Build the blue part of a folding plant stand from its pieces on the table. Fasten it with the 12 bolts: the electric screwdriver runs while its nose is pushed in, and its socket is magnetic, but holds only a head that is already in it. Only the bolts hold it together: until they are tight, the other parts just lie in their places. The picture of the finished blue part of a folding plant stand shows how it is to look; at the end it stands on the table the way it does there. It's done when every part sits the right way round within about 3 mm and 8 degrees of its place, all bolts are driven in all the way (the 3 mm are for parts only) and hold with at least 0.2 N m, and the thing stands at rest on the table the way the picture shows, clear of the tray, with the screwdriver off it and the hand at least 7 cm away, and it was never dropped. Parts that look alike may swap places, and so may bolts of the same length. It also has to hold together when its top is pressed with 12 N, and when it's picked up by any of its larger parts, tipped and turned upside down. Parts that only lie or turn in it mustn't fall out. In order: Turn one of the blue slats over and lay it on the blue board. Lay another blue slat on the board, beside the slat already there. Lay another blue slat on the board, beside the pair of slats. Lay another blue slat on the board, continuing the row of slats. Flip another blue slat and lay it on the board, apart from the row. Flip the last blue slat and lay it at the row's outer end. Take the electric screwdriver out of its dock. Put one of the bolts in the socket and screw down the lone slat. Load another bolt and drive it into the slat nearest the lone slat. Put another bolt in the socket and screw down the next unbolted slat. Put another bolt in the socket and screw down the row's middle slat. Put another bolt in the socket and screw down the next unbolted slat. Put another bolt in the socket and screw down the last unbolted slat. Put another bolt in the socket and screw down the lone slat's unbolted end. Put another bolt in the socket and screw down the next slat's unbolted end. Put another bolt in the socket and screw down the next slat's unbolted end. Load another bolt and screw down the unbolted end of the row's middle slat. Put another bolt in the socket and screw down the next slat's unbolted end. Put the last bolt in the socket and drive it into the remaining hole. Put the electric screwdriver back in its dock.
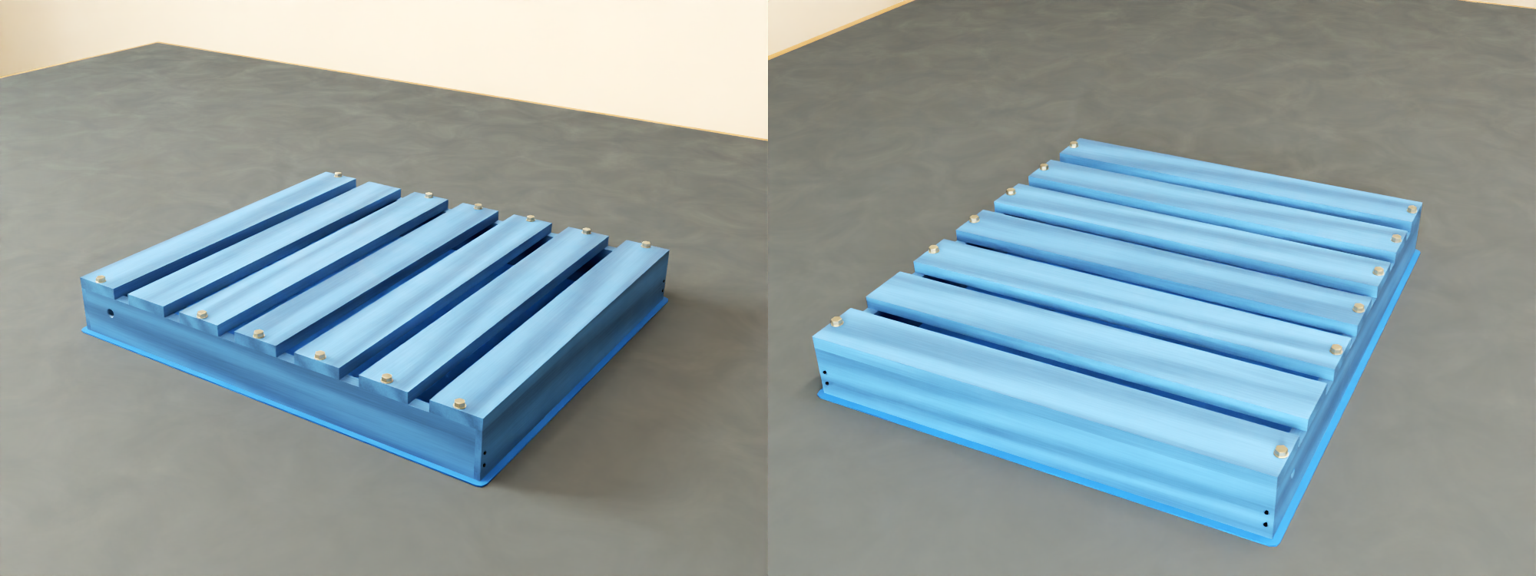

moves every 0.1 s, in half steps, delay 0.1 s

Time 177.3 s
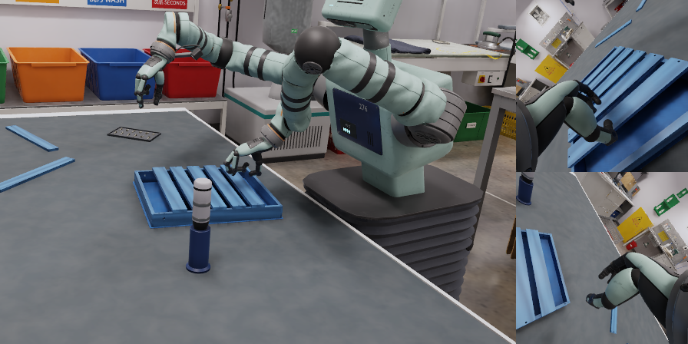C520 R442585596499600498439498421022t513515604i512563606m505537562e481563680 L502624582491599505595507530021t513484591i514438592m505463562e537534528

L501464422498506498500
L501460412498506498500
L501460408498506498500
L501460410498506498500
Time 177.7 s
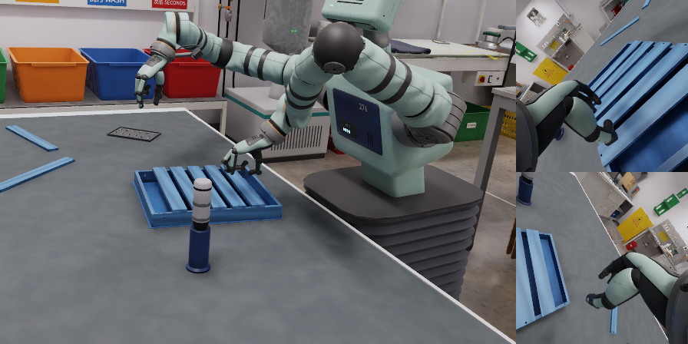C520 R442585596499600498439498421022t513515604i512563606m505537562e481563680 L501617564493600505596506526021t513484591i514438592m505463562e548530507

L501460410498506498500
L501460410498506496500
L501460408498506496500
L499460408498506498500e576496449
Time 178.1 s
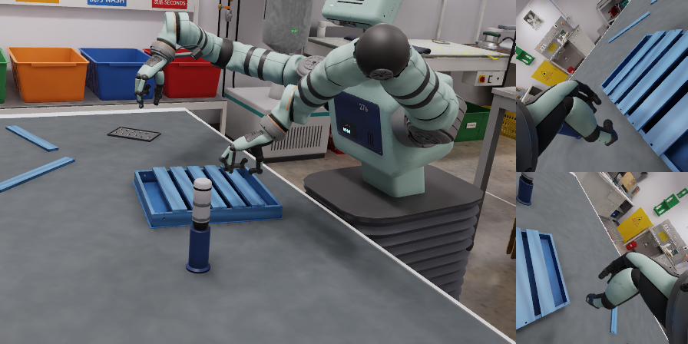C520 R442585596499600498439498421022t513515604i512563606m505537562e481563680 L501608544495600504598504521021t513484591i514438592m505463562e566529491

L499462410498506498500
L501462412496508498500
L499462410496508498500
L499460408498506498500
